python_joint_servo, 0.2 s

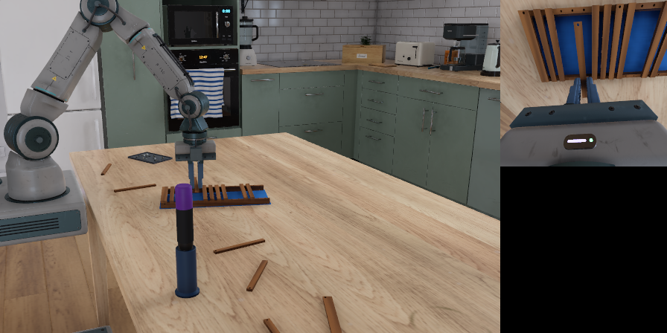R joints -15 29 -36 120 26 40 66, 474 -108 66, 0 0 -100, 97 -24 0, 11. Torso joints 430. Base. Camera 53 -1487 513, 38 89 -27, 92 -39 0
arm.servo_j([-0.265, 0.503, -0.632, 2.086, 0.459, 0.692, 1.150])
arm.gripper.move(0.011)
torso.move(0.430)
base.move(0.000, 0.000, 0.000)

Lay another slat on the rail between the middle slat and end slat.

arm.servo_j([-0.289, 0.543, -0.610, 2.072, 0.496, 0.671, 1.198])
arm.gripper.move(0.009)
